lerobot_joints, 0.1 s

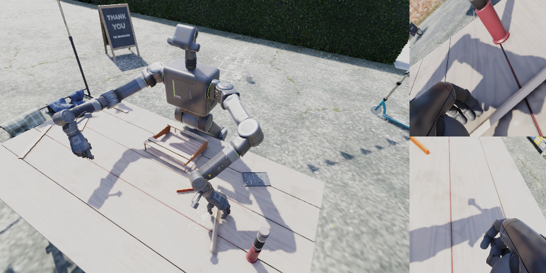R joints 64 33 -39 59 80 -92 -39, 563 -259 127, -29 -1 -96, 51 85 -16, 28, tips 16 17 107, 17 76 108, 6 43 74, -10 40 66, -21 39 59. L joints 92 49 -122 83 69 -87 144, 471 442 24, 0 0 -100, 23 -97 0, 40, tips 15 -19 124, 21 -74 125, 4 -74 126, -12 -75 122, -28 -77 110. Torso joints 275. Base. Camera 983 611 948, -68 -35 -65, -49 87 5
{"right_j1.pos": 64.4, "right_j2.pos": 32.9, "right_j3.pos": -39.2, "right_j4.pos": 58.6, "right_j5.pos": 79.8, "right_j6.pos": -92.0, "right_j7.pos": -39.4, "right_grip.pos": 29, "right_thumb_x.pos": 16.4, "right_thumb_y.pos": 17.2, "right_thumb_z.pos": 106.6, "right_index_x.pos": 16.6, "right_index_y.pos": 76.3, "right_index_z.pos": 107.8, "right_middle_x.pos": 6.2, "right_middle_y.pos": 43.3, "right_middle_z.pos": 74.1, "right_ring_x.pos": -10.4, "right_ring_y.pos": 39.9, "right_ring_z.pos": 65.9, "right_little_x.pos": -21.1, "right_little_y.pos": 38.6, "right_little_z.pos": 59.3, "left_j1.pos": 92.4, "left_j2.pos": 49.0, "left_j3.pos": -121.8, "left_j4.pos": 82.9, "left_j5.pos": 69.3, "left_j6.pos": -86.8, "left_j7.pos": 144.2, "left_grip.pos": 42, "left_thumb_x.pos": 15.0, "left_thumb_y.pos": -18.9, "left_thumb_z.pos": 124.1, "left_index_x.pos": 20.9, "left_index_y.pos": -74.4, "left_index_z.pos": 125.1, "left_middle_x.pos": 4.1, "left_middle_y.pos": -74.4, "left_middle_z.pos": 125.5, "left_ring_x.pos": -12.0, "left_ring_y.pos": -75.2, "left_ring_z.pos": 121.9, "left_little_x.pos": -27.6, "left_little_y.pos": -76.9, "left_little_z.pos": 109.5, "t1.pos": 274.8, "forward.pos": 0.0, "left.pos": 0.0, "turn_left.pos": 0.0}

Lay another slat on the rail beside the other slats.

{"right_j1.pos": 64.4, "right_j2.pos": 32.9, "right_j3.pos": -39.2, "right_j4.pos": 58.6, "right_j5.pos": 79.8, "right_j6.pos": -92.0, "right_j7.pos": -39.4, "right_grip.pos": 28, "right_thumb_x.pos": 16.4, "right_thumb_y.pos": 17.2, "right_thumb_z.pos": 106.6, "right_index_x.pos": 16.6, "right_index_y.pos": 76.4, "right_index_z.pos": 107.8, "right_middle_x.pos": 6.2, "right_middle_y.pos": 43.6, "right_middle_z.pos": 74.1, "right_ring_x.pos": -10.4, "right_ring_y.pos": 39.9, "right_ring_z.pos": 66.0, "right_little_x.pos": -21.0, "right_little_y.pos": 38.6, "right_little_z.pos": 59.3, "left_j1.pos": 92.4, "left_j2.pos": 49.0, "left_j3.pos": -121.8, "left_j4.pos": 82.9, "left_j5.pos": 69.3, "left_j6.pos": -86.8, "left_j7.pos": 144.3, "left_grip.pos": 30, "left_thumb_x.pos": 15.0, "left_thumb_y.pos": -23.9, "left_thumb_z.pos": 124.1, "left_index_x.pos": 20.9, "left_index_y.pos": -67.5, "left_index_z.pos": 125.1, "left_middle_x.pos": 4.1, "left_middle_y.pos": -69.5, "left_middle_z.pos": 125.5, "left_ring_x.pos": -13.0, "left_ring_y.pos": -69.3, "left_ring_z.pos": 121.9, "left_little_x.pos": -27.6, "left_little_y.pos": -70.5, "left_little_z.pos": 109.5, "t1.pos": 274.8, "forward.pos": 0.1, "left.pos": 0.0, "turn_left.pos": 0.0}
